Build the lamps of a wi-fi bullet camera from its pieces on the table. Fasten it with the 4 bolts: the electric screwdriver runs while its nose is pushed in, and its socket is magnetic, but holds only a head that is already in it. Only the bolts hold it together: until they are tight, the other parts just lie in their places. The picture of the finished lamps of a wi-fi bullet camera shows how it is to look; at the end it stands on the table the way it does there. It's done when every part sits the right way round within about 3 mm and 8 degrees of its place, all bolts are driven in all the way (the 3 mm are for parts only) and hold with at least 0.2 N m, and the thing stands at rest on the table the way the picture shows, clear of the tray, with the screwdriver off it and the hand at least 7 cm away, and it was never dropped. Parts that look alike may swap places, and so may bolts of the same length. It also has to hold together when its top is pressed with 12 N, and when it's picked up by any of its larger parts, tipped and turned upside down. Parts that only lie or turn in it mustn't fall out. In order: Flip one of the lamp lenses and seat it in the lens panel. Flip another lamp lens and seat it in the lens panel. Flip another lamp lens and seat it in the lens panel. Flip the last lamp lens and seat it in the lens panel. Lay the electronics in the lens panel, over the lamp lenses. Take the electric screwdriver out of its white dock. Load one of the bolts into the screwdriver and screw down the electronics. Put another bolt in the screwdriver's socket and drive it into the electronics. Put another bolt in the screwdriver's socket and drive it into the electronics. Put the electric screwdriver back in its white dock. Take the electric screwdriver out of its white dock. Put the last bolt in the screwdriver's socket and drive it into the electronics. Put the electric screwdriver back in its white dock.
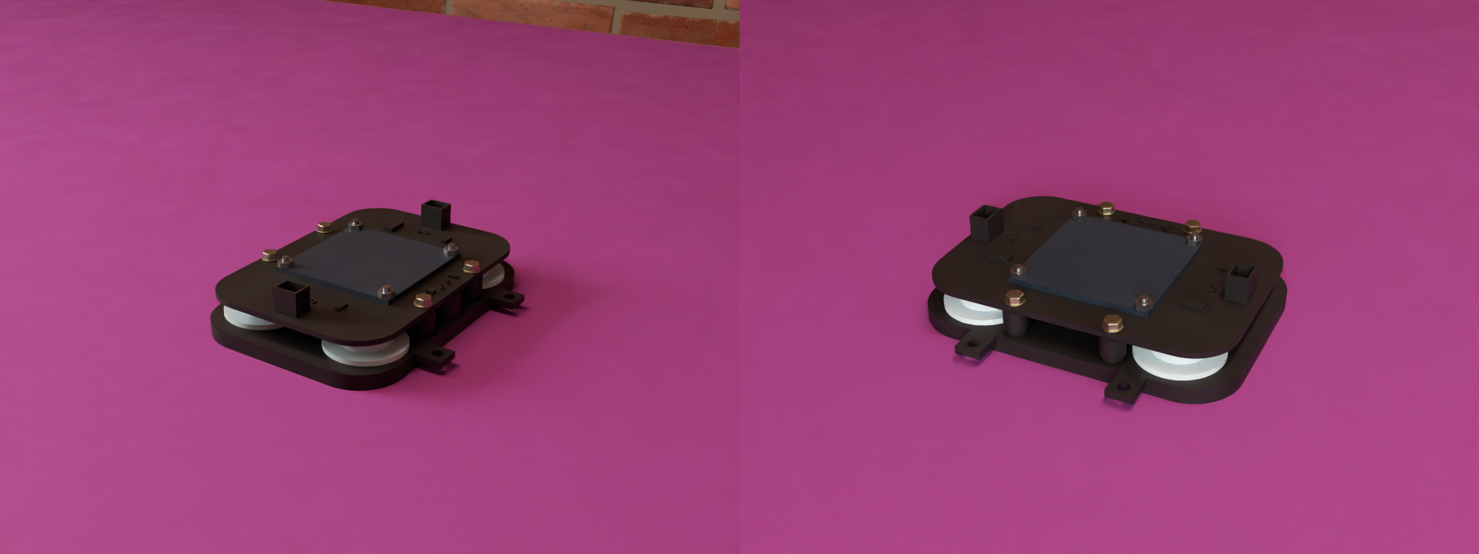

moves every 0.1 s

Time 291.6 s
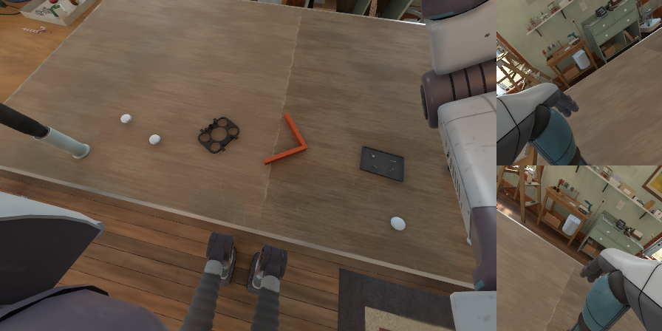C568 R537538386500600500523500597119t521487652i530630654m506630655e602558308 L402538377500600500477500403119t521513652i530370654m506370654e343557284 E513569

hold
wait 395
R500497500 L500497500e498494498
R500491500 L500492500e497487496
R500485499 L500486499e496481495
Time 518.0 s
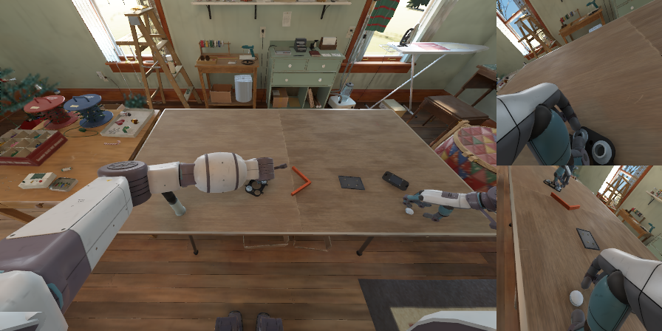C550 R691676330501600500430501571026t524526633i525590635m509554592e662593220 L511680380503600503542501409005t524461634i527428635m509444578e414600317 E500550

hold
hold
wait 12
Lt500494497
hold
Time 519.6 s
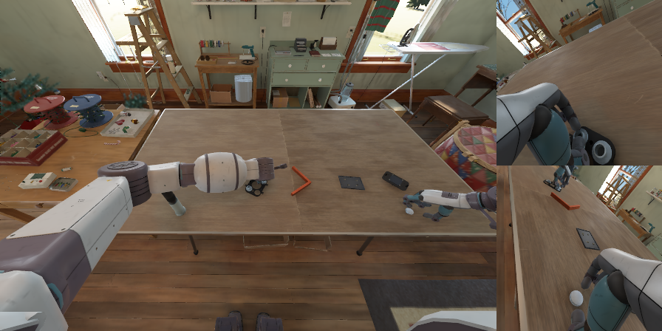C550 R691676330501600500430501571026t524526633i525590635m509554592e662593220 L511680380503600503542501409005t524461634i527428635m509444578e414600317 E500550

hold
hold
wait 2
Li501505498
hold
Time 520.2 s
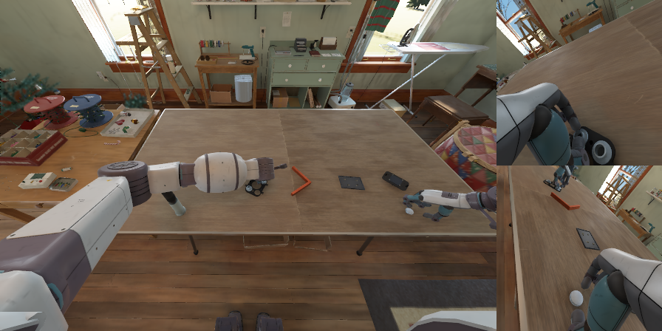C550 R691676330501600500430501571026t524526633i525590635m509554592e662593220 L511680380503600503542501409005t524461633i527428635m509444578e414600317 E500550

hold
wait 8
Lt501496498i501504498
R500501501 Lt500499500i500501500
R499501502 Lt500501500i500499500
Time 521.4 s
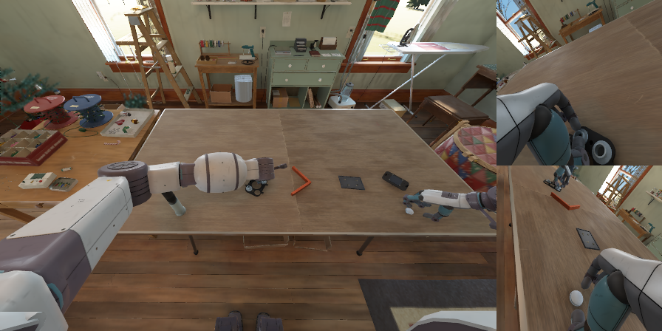C550 R691676330501600500430501571026t524526633i525590635m509554592e662593220 L511680380503600503542501409005t524461633i527428636m509444578e414600317 E500550

R497503503 L500499500
R496505504 L500496500t500502500i500498500
R495508506 L501491499t500503500i499494500m500501505
R496508506 L501484499t500506501i499491500m500500507e497491504
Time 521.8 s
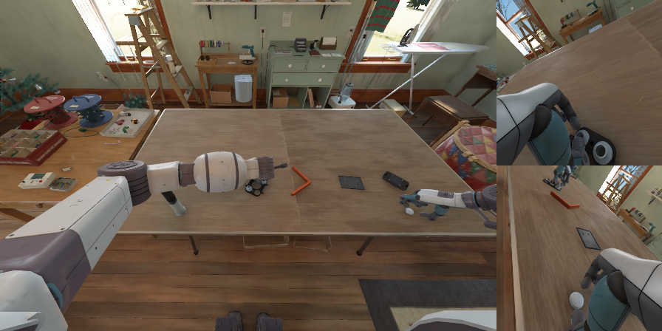C550 R690678332501600500430501571026t524526633i525590635m509554592e661595222 L512678380503600503542501409008t524463633i527425636m509445580e414600318 E500550

R498508504 L500478500t500506501i499491500m500500507
R499507502 L499475500t500503500i499495500m500500508
R499507500 L500480499m500500507
R500505499 L501484500m500500505
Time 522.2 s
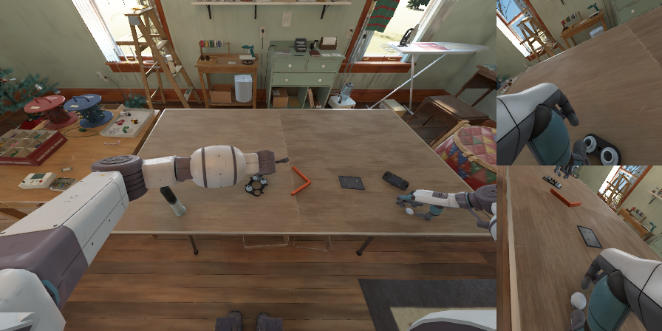C550 R689681333501600500430501571026t524526633i525590635m509554592e660597223 L512669380503600503542501409017t524468634i525416636m509445590e412596319 E500550

R500502500 L501491500
L499497500
hold
hold
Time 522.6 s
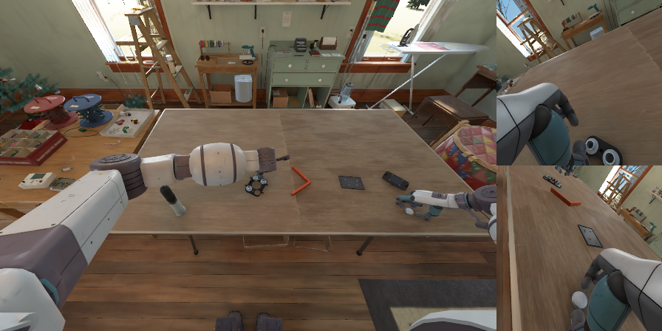C550 R689682333501600500430501571026t524526633i525590635m509554592e660597223 L511666380503600503542501409016t524468634i525416636m509445592e412595320 E500550

R500500500t500503500i500497500
Rt500506500i501494500
Rt500509500i501491500
Rt500510500i501490500
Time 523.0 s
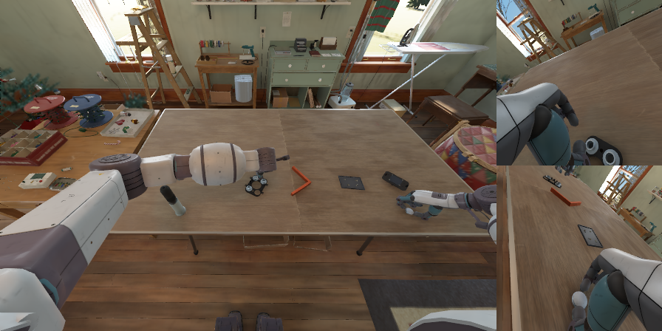C550 R689682333501600500430501571015t524533633i526583635m509554592e660597223 L511666380503600503542501409016t524468634i525416636m509445592e412595320 E500550

Rt500508500i501495500
Rt500501500i500499500
Rt500495499i500498499
Rt500496498i500497498m500500497
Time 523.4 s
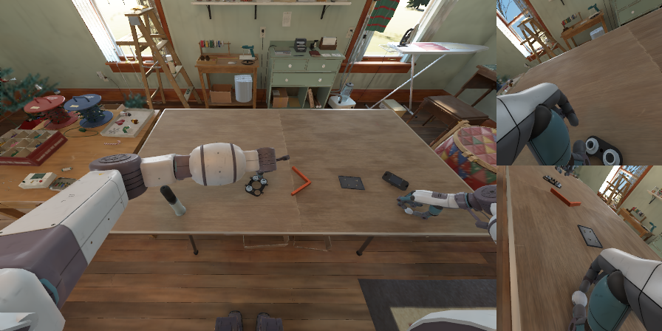C550 R689682333501600500430501571013t524533633i526580635m509554592e660597223 L512666380503600503542501409016t524468634i525416636m509445592e412595320 E500550

Rm500499496
Rt500502499i500496499m500500496
Rm500500496
Ri500497500m500500497
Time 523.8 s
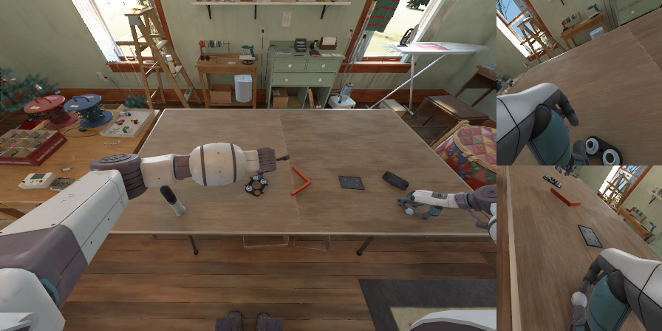C550 R689682333501600500430501571013t524533633i526578635m509554587e660597223 L512666380503600503542501409016t524468634i525416636m509445592e412595320 E500550

Rt501503499i501495499m500500497
Rt501504499m500500497
Ri501494498m500500496
hold
